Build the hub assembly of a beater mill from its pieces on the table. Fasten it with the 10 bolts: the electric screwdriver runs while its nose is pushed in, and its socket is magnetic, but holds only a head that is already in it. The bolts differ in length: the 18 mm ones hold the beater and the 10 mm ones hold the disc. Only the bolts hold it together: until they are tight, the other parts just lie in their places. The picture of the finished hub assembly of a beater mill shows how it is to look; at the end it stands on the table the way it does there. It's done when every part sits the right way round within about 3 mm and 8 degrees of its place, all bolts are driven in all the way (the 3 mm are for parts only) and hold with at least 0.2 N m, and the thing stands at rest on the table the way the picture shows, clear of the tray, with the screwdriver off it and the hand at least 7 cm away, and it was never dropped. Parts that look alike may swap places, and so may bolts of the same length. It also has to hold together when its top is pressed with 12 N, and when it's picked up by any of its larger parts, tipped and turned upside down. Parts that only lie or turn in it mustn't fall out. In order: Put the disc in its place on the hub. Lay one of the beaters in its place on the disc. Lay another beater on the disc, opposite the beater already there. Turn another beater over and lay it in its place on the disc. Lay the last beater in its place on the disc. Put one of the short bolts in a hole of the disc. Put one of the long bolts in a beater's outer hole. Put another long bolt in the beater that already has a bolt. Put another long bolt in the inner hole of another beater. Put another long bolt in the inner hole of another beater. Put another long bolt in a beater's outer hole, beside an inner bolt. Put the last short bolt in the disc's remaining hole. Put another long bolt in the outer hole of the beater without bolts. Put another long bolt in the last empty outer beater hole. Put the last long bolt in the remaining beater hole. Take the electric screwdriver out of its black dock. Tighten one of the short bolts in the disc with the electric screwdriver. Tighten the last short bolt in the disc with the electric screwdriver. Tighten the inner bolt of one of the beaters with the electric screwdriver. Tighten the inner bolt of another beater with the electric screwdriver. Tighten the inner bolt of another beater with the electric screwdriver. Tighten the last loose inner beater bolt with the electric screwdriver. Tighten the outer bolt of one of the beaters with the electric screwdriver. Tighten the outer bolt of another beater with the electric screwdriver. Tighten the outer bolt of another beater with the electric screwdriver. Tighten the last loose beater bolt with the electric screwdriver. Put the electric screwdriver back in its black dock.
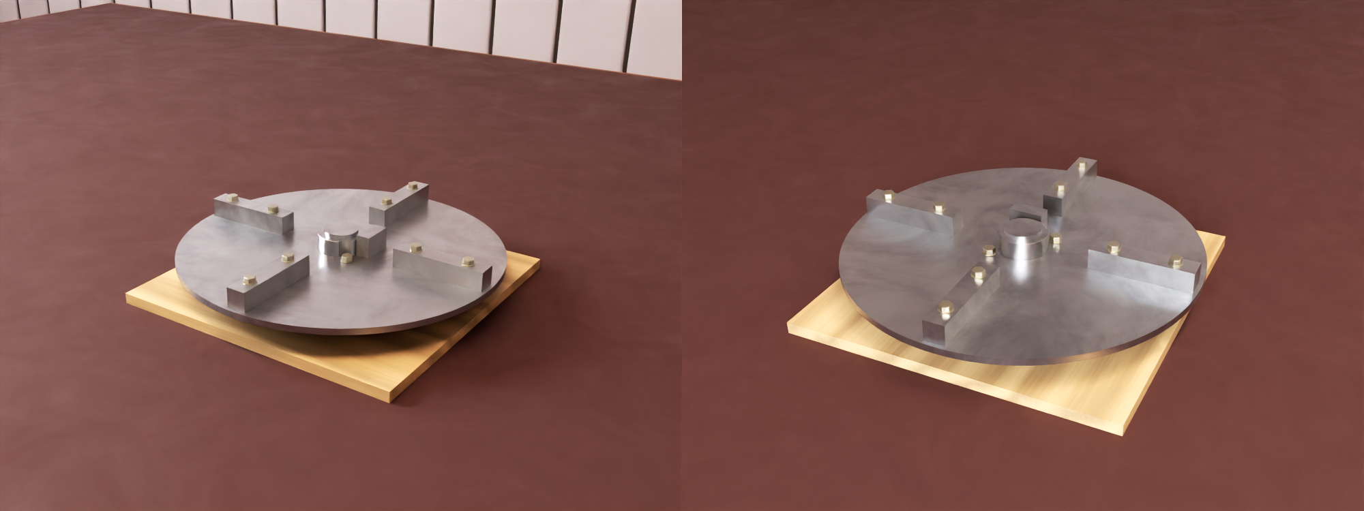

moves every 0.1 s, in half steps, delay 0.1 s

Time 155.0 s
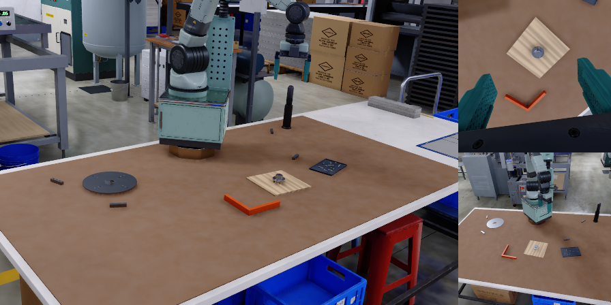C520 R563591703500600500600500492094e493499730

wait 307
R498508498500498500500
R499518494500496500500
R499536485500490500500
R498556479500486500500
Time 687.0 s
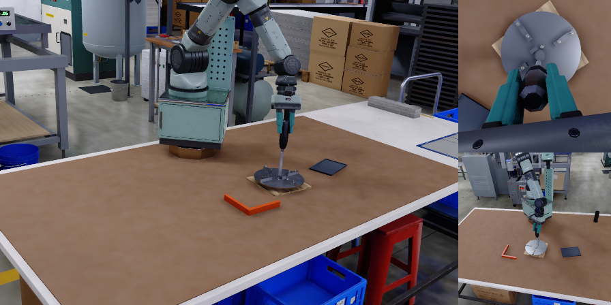C520 R560634681504596472401500485029e507514705

R500502500
R500504500
R500506498
hold
R500506500
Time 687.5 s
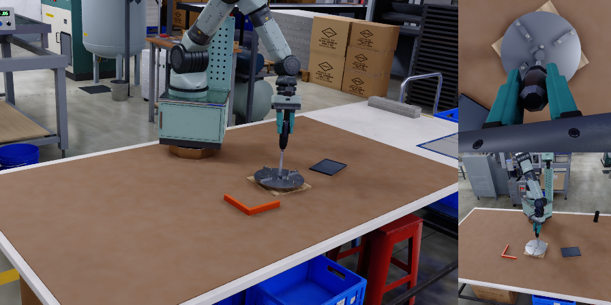C520 R560634681504596472401500485029e507515705

hold
hold
hold
R500506500
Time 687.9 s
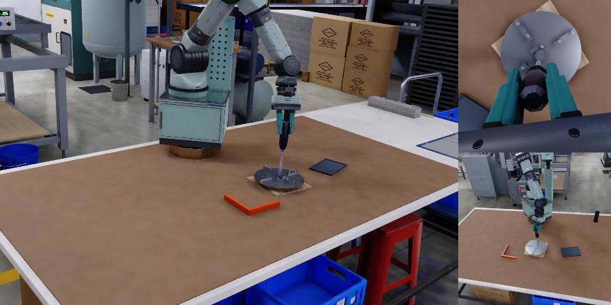C520 R560635681504596472401500485029e507515705

hold
hold
R500506498
hold
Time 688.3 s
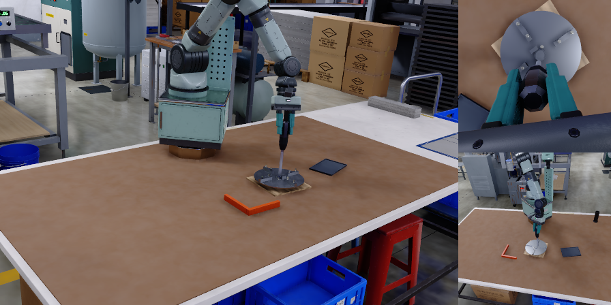C520 R560635681504596472401500485029e507515705

hold
hold
R500506500
hold
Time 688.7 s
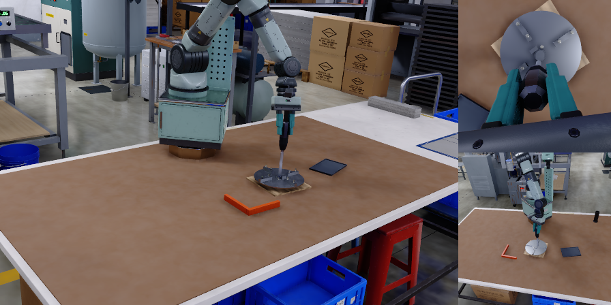C520 R561635681504596472401500485029e507515704

hold
hold
R500506500
hold
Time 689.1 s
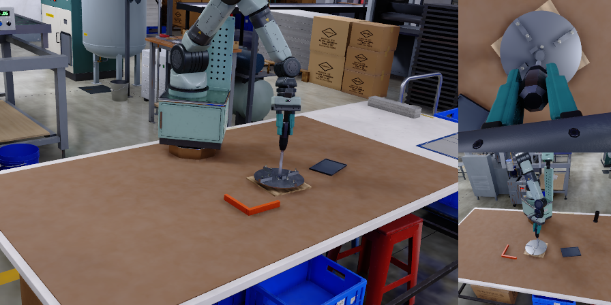C520 R560636681504596472401500485029e508515705

hold
R500506500
hold
hold
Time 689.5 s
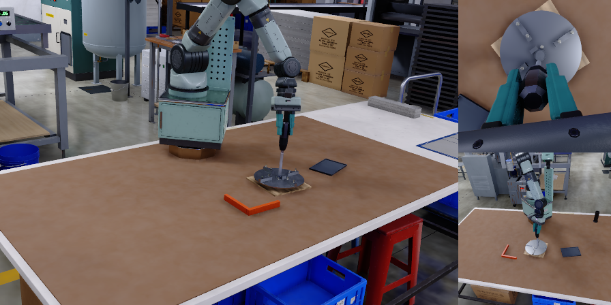C520 R560636681504596472401500485029e508515705

R500506500
hold
hold
R500506500
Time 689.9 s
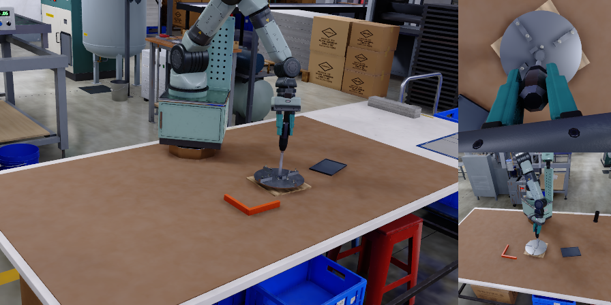C520 R560636681504596472401500485029e508515704

hold
hold
R500506498
hold
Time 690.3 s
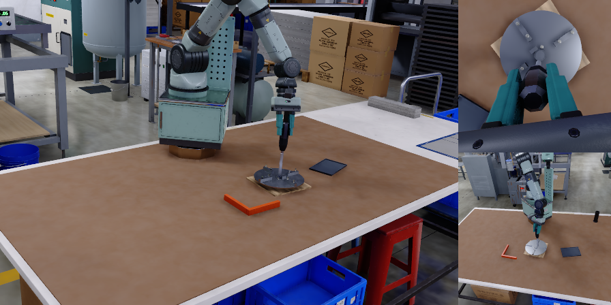C520 R560636681504596472401500485029e508515704

R498506500
hold
R500506500
hold
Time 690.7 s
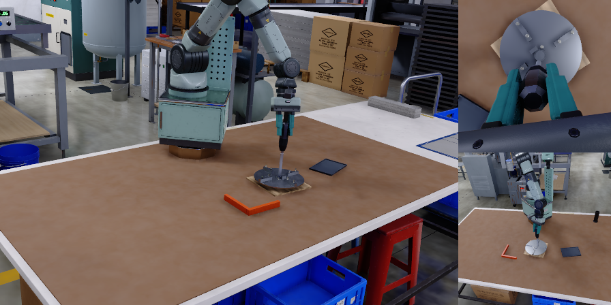C520 R560636681504596472401500485029e508516704

hold
R500506500
R500508500
hold
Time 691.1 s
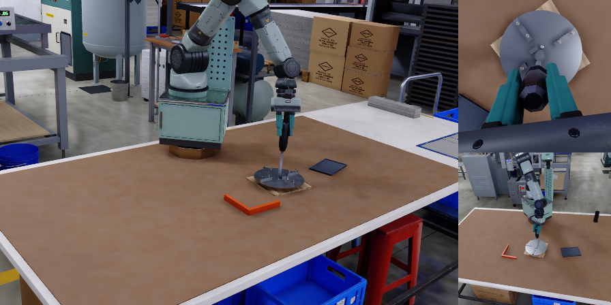C520 R560636681504596472401500484029e508516704

hold
hold
hold
hold
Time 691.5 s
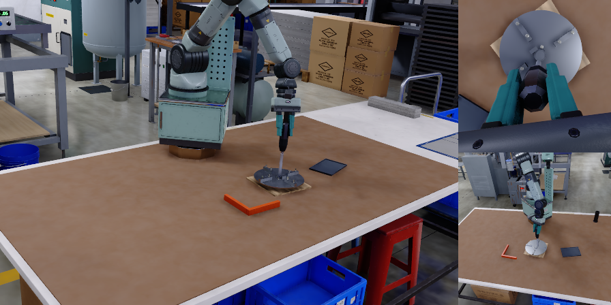C520 R560637681504596472401500485029e508516704

hold
hold
hold
hold
hold
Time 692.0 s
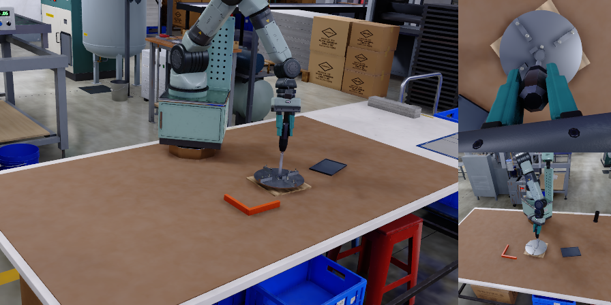C520 R560637681504596472401500485029e508516704

hold
hold
hold
hold
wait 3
